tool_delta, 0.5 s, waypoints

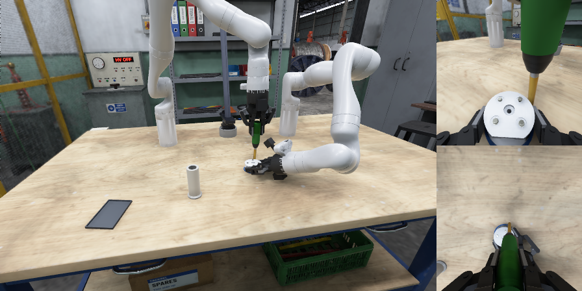R 138 253 721, 3 100 0, 99 -3 16, 29. L 134 398 697, -64 42 65, 71 0 70, 65. Camera 415, -1 40 92, 100 2 0

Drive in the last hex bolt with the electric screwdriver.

R505492506504500500471 L499500499500500500495
